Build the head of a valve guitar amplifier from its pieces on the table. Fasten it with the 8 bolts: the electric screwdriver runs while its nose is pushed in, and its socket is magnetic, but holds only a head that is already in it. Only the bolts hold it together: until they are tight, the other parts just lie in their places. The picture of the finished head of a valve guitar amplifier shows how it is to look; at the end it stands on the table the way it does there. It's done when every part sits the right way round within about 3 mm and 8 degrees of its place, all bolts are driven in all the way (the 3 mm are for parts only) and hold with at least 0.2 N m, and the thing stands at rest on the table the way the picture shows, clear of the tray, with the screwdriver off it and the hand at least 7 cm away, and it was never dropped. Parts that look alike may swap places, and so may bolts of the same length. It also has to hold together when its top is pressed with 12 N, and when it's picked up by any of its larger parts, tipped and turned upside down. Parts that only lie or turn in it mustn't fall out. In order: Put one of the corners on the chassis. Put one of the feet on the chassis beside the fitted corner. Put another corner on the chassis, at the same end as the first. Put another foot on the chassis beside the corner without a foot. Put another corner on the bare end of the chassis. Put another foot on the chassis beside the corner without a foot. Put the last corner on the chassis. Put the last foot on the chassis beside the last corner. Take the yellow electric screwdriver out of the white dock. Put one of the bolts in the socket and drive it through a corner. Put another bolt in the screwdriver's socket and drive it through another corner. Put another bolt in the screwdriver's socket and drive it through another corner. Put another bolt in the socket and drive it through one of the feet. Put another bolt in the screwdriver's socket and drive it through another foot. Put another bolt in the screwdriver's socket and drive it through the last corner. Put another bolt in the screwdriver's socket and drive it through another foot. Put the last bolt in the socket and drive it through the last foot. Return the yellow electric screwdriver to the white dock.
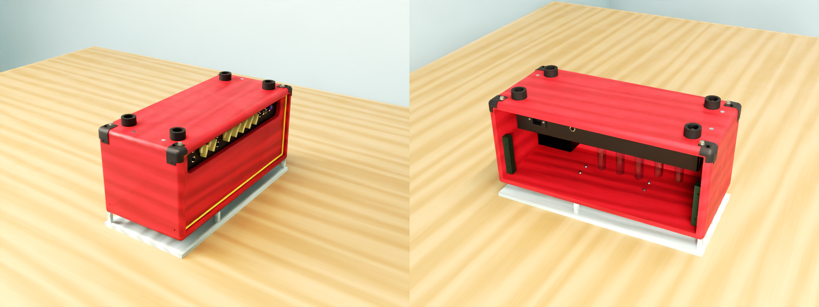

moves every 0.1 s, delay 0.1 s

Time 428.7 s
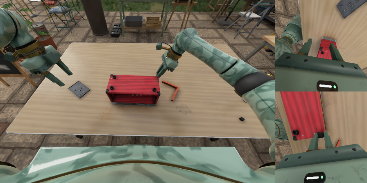C557 R534600349461592494503507600021e600558297 L422578323522597490507509599059e371543269 E500557

R500505500
R500505499
R500504499
R500503499
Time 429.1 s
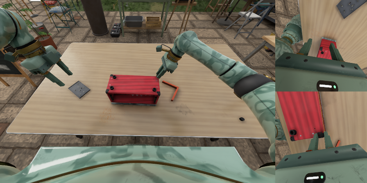C557 R534603349461592495503506600021e600560296 L422578323522597490507509599059e371543269 E500557

R500503499
R501502500
R501502500
R500502499
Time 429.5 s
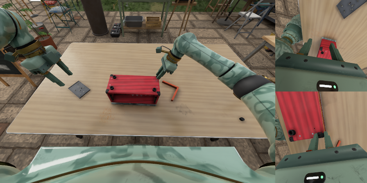C557 R534604349461592495503506600021e600560296 L422578323522597490507509599059e371543269 E500557

hold
R500499499
hold
hold
R500500500
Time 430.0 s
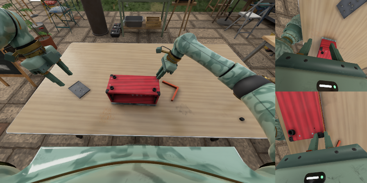C557 R534604349461592495503506600021e600561296 L422578323522597490507509599059e371543269 E500557

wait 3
R499499499
R498499498
R498499498
R498499498
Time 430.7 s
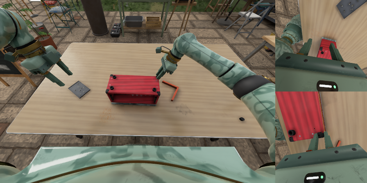C557 R533604349462592495503506600021e600561296 L422578322522597490507509599059e371543269 E500557

R498500498
R497500498
hold
R497500498499500500515
